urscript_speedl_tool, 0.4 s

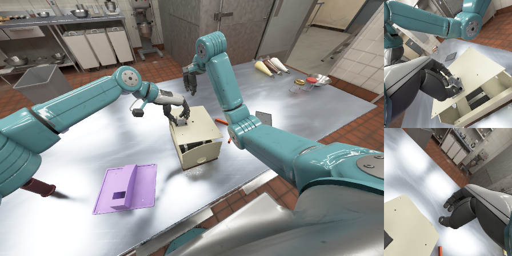R -6 316 507, 0 100 0, -45 0 89, 25, tips 15 27 124, 21 67 125, 4 67 125. L -49 351 368, 17 98 6, -91 18 -37, 22, tips 18 -27 124, 24 -71 126, 5 -55 121. Base. Head -27 48. Camera 561, 0 75 67, 100 0 0

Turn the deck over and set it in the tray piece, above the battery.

speedl(in_tool([0.000, 0.000, 0.000, 0.00, 0.00, 0.00]), a=5) # right
rq_move(187) # right
set_thumb([0.000, 0.000, 0.000]) # right
set_index([0.000, 0.000, 0.000]) # right
set_middle([0.000, 0.000, 0.000]) # right
speedl(in_tool([0.000, 0.000, 0.000, 0.00, 0.00, 0.00]), a=5) # left
rq_move(237) # left
set_thumb([0.000, 0.000, 0.000]) # left
set_index([0.000, 0.000, -0.002]) # left
set_middle([0.000, 0.000, 0.000]) # left
set_base([0.000, 0.000, 0.000])
set_head([0.00, 0.00])
